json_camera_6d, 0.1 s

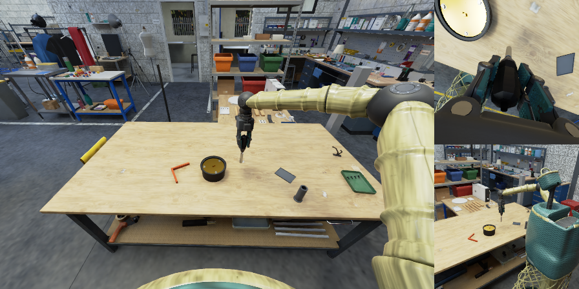R 145 -9 852, 2 86 51, 99 -8 10, 34. Base. Camera 799, 0 -79 -61
{"arm": {"position": [0.145, -0.009, 0.852], "rotation": [-0.131, -0.502, 0.855, 0.991, -0.081, 0.104], "gripper": 0.034}, "base": [0.000, 0.000, 0.000]}

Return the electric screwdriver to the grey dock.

{"arm": {"position": [0.185, 0.002, 0.832], "rotation": [-0.130, -0.496, 0.858, 0.991, -0.082, 0.103], "gripper": 0.015}, "base": [0.000, 0.000, 0.000]}
